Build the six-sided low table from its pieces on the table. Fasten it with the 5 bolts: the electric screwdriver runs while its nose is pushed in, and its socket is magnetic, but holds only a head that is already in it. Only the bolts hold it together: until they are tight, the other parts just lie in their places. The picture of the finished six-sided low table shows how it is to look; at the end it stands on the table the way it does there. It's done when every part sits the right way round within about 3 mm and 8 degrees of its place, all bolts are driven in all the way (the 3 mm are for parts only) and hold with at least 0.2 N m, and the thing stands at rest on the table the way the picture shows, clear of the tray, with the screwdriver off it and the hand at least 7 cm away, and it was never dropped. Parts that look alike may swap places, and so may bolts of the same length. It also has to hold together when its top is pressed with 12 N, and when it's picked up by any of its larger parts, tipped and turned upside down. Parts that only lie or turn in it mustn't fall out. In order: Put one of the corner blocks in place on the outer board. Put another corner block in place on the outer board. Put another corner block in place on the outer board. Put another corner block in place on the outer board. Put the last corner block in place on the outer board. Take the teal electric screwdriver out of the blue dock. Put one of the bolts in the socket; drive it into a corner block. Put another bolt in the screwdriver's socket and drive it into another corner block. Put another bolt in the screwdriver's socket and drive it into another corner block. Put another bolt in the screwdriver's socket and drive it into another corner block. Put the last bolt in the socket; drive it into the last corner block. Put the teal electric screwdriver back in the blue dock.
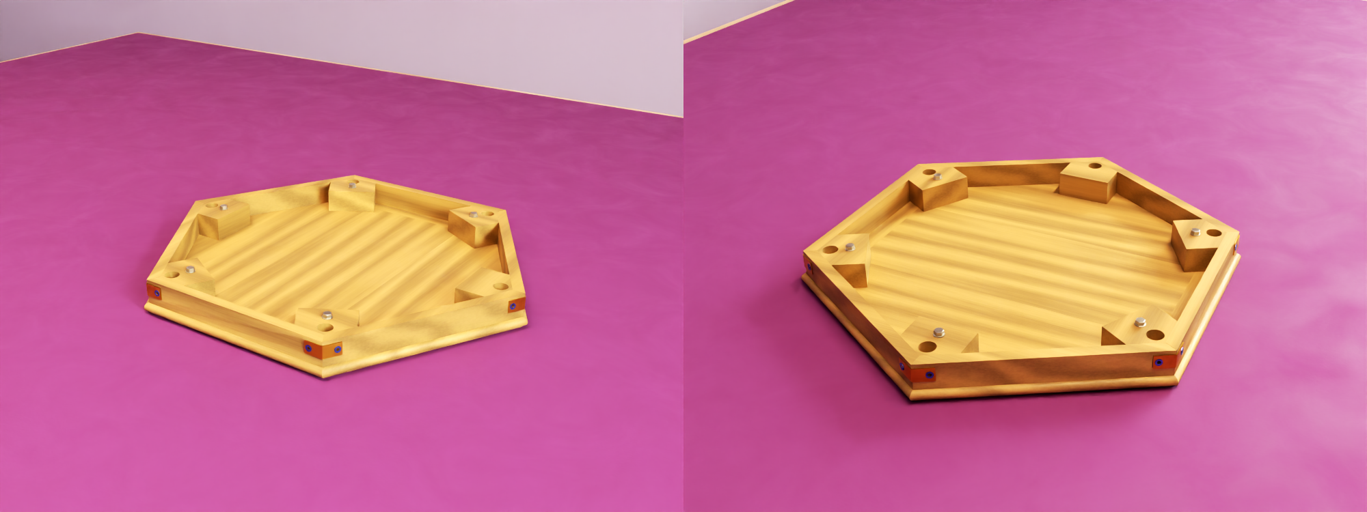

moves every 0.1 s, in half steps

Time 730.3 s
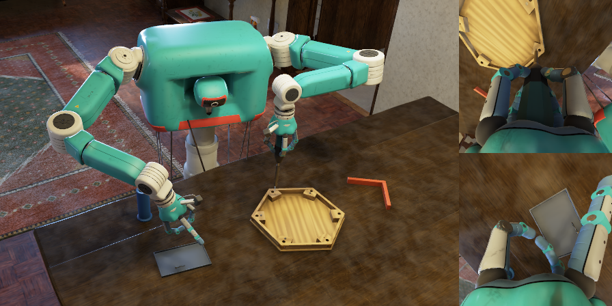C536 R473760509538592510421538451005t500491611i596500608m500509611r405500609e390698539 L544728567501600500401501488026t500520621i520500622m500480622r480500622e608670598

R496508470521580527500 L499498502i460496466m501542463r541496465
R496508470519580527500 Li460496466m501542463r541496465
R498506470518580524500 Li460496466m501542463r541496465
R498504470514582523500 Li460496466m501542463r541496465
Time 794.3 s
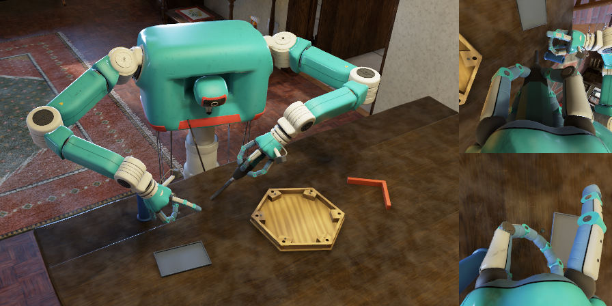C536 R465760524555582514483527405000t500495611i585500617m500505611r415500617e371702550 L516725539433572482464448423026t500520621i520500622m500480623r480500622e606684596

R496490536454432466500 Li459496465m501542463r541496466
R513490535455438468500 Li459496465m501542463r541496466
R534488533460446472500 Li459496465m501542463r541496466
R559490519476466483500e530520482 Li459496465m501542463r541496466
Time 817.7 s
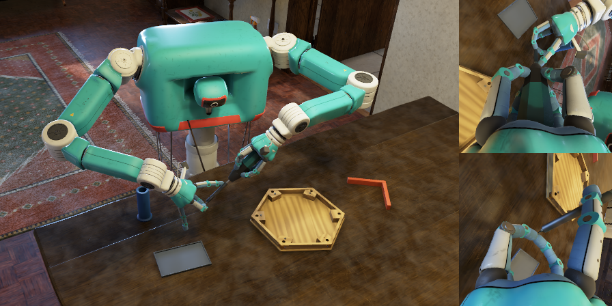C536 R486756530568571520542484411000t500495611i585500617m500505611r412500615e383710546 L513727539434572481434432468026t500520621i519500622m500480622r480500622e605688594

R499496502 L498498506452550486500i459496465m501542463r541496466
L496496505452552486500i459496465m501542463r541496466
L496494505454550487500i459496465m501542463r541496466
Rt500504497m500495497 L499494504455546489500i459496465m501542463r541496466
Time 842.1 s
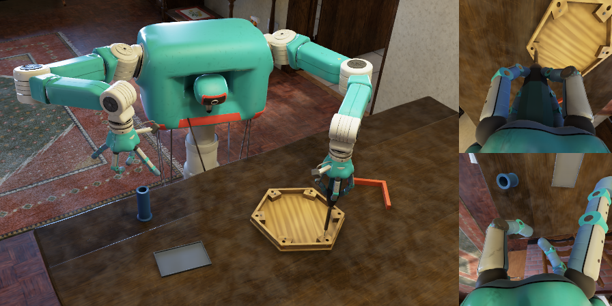C536 R433710515500600500464500407016t500485611i595500610m500515611r404500609e370667549 L577729518502600500401502514026t500520622i520500622m500480622r480500622e597673587

L498496501i460496467m501542464r541497465
Li460496466m501542464r541497465
L498498501i460496466m501542464r541497465
Li460496466m501542464r541497465
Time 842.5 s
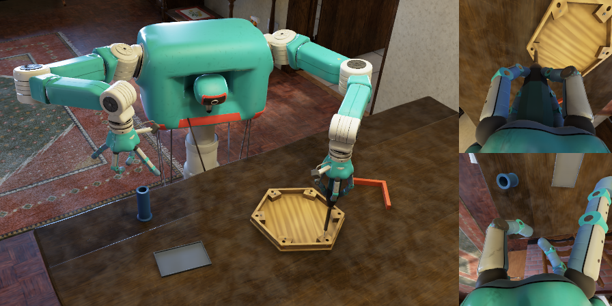C536 R433710515500600500464500407016t500485611i595500610m500515611r404500609e370667549 L577729517502600500401502514026t500520622i520500622m500480622r480500622e597674587

L499496502i460496466m501542464r541497465
Li460496466m501542464r541497465
Li460496466m501542464r541497465
Li460496466m501542464r541497465
Li460496466m501542464r541497465
Li460497466m501542464r541497465
Li460497466m501542464r541497465
Li460497466m501542464r541497465
Li460497466m501542464r541497465
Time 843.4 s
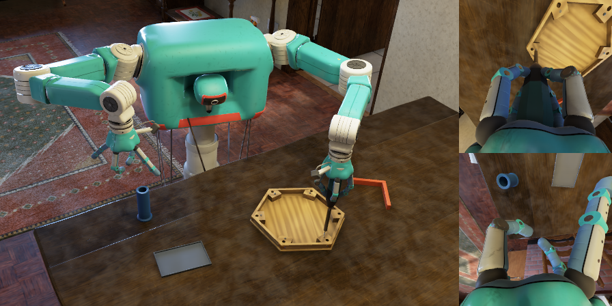C536 R433710515500600500464500407016t500485611i595500610m500515611r404500609e370667549 L577729517502600500401502514026t500520622i520500622m500480622r480500622e597674587

Li460497466m501542464r541497465
Li460497466m501542464r541497465
Li460497466m501542464r541497465
Li460497466m501542464r541497465
Li460497466m501542464r541497465
Li460497466m501542464r541497465
Li460497466m501542464r541497465
Li460497466m501542464r541497465
Li460497466m501542464r541497465
Li460497466m501542464r541497465
Li460497466m501542464r541497465
Li460497466m501542464r541497465
Li460497466m501542464r541497465
Li460497466m501542464r541497465
Li460497466m501542464r541497465
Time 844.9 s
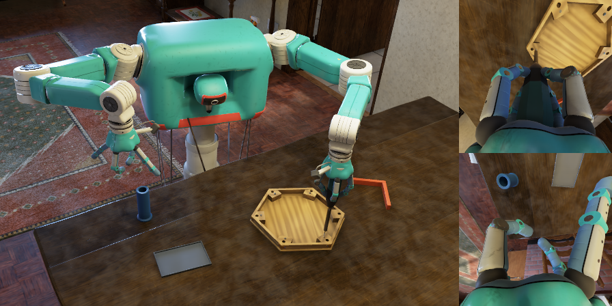C536 R433710515500600500464500407016t500485611i595500610m500515611r404500609e370667549 L577729517502600500401502514026t500520622i520500622m500480622r480500622e597674587

Li460497466m501542464r541497465
Li460497466m501542464r541497465
Li460497466m501542464r541497465
Li460497466m501542464r541497465
Li460497466m501542464r541497465
Li460497466m501542464r541497465
Li460497466m501542464r541497465
Li460497466m501542464r541497465
Li460497466m501542464r541497465
Li460497466m501542464r541497465
Li460497466m501542464r541497465
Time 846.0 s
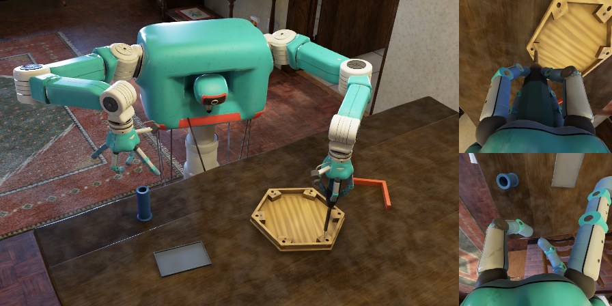C536 R433710515500600500464500407016t500485611i595500610m500515611r404500609e370667549 L577729517502600500401502514026t500520622i520500622m500480622r480500622e597674587

Li460497466m501542464r541497465
Li460497466m501542464r541497465
Li460497466m501542464r541497465
Li460497466m501542464r541497465
Li460497466m501542464r541497465
Li460497466m501542464r541497465
Li460497466m501542464r541497465
Li460497466m501542464r541497465
Li460497466m501542464r541497465
Li460497466m501542464r541497465
Li460497466m501542464r541497465
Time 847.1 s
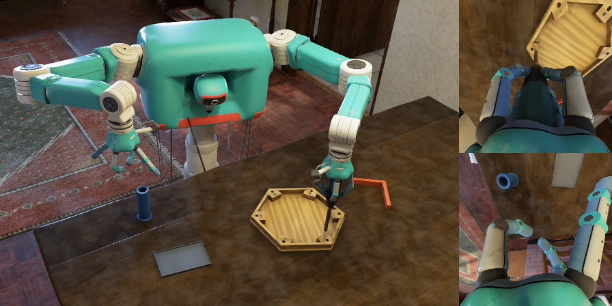C536 R433710515500600500464500407016t500485611i595500610m500515611r404500609e370667549 L577729517502600500401502514026t500520622i520500622m500480622r480500622e597674587

Li460497466m501542464r541497465
Li460497466m501542464r541497465
Li460497466m501542464r541497465
Li460497466m501542464r541497465
Li460497466m501542464r541497465
Li460497466m501542464r541497465
Li460497466m501542464r541497465
Li460497466m501542464r541497465
Li460497466m501542464r541497465
Li460497466m501542464r541497465
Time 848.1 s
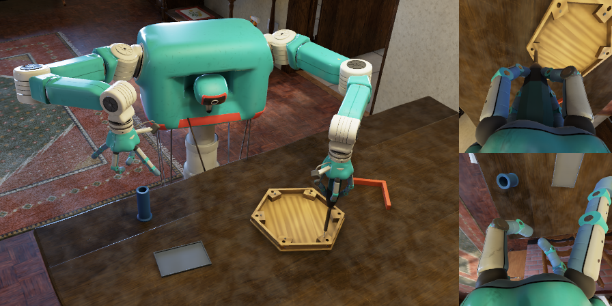C536 R433710515500600500464500407016t500485611i595500610m500515611r404500609e370667549 L577729517502600500401502514026t500520622i520500622m500480622r480500622e597674587

Li460497466m501542464r541497465
Li460497466m501542464r541497465
Li460497466m501542464r541497465
Li460497466m501542464r541497465
Li460497466r541497465
Li460497466r541497465
Li460497466r541497465
Li460497466r541497465
Li460497466r541497465
Li460497466r541497465
Li460497466r541497465
Li460497466r541497465
Li460497466r541497465
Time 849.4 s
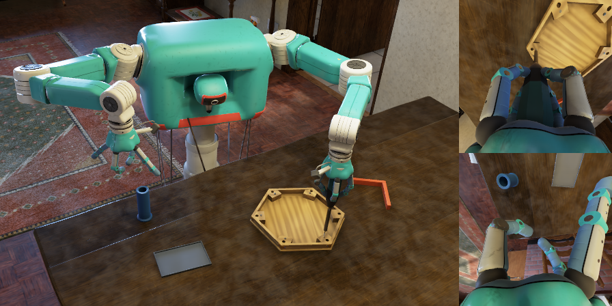C536 R433710515500600500464500407016t500485611i595500610m500515611r404500609e370667549 L577729517502600500401502514026t500520622i520500622m500480622r480500622e597674587

Li460497466r541497465
Lt500471481i460497466m501541465r541497465
Li460497466m501541465r541497465
Li460497466r541497465
Li460497466m501542465r541497465
Li460497466m501542465r541497465
Li460497466m501542465r541497465
Li460497466r541497465
Li460497466m501541465r541497465
Li460497466m501541465r541497465
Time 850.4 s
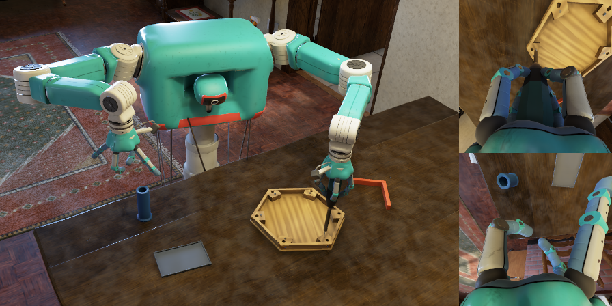C536 R433710515500600500464500407016t500485611i595500610m500515611r404500609e370667549 L577729517502600500401502514026t500520622i520500622m500480622r480500622e597674587

Li460497466m501541465r541497465
Lt500471480i460497466m501541465r541497465
Li460497466m501541465r541497465
L502494501i460497466m501541465r541497465
Li460497466m501542465r541497465
Li460497466m501541465r541497465
